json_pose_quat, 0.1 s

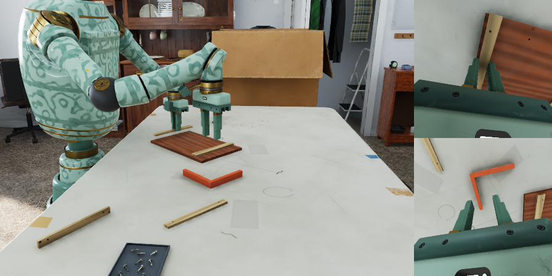R 555 -305 153, 0 1 -100, -75 66 0, 37. L 361 128 43, 0 0 -100, 75 -66 0, 17. Base. Camera 666 -1310 458, -12 95 -30, 99 12 -1
{"right": {"position": [0.555, -0.305, 0.153], "rotation": [0.002, -0.412, 0.911, 0.002], "gripper": 0.037}, "left": {"position": [0.361, 0.128, 0.043], "rotation": [0.001, -0.911, -0.412, 0.000], "gripper": 0.017}, "base": [0.000, 0.000, 0.000]}

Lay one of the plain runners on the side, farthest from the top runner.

{"left": {"position": [0.358, 0.130, 0.034], "gripper": 0.000}}
